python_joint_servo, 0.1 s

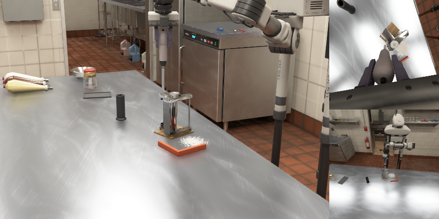R joints -40 112 76 102 62 94 -143, 682 -148 374, -2 -9 -100, -97 25 -1, 35. Torso joints 665. Base. Camera 1286 1444 648, -34 -89 -30, -93 36 -1
arm.servo_j([-0.692, 1.958, 1.323, 1.774, 1.085, 1.642, -2.488])
arm.gripper.move(0.035)
torso.move(0.665)
base.move(0.000, 0.000, 0.000)

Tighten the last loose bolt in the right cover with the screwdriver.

arm.servo_j([-0.719, 1.972, 1.322, 1.788, 1.068, 1.636, -2.555])
arm.gripper.move(0.025)
